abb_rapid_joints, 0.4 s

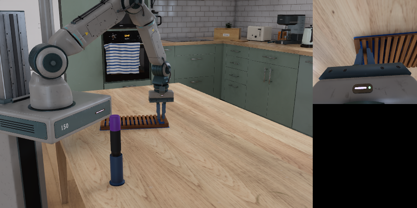R joints -57 51 10 102 -18 28 -44, 271 465 45, 0 0 -100, -83 -55 0, 11. Torso joints 561. Base. Camera 910 -866 513, -43 86 -27, 90 45 0
MoveAbsJ [-57.5,51.3,10.5,102.1,-17.6,28.5,-43.6], vmax, fine, tool0;
g_MoveTo 11.0;
Set_torso [561.1];
Set_base [0.0,0.0,0.0];

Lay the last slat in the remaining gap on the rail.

MoveAbsJ [-57.5,51.6,10.4,102.0,-17.7,28.2,-43.7], vmax, fine, tool0;
g_MoveTo 8.7;
Set_base [0.3,0.0,0.0];
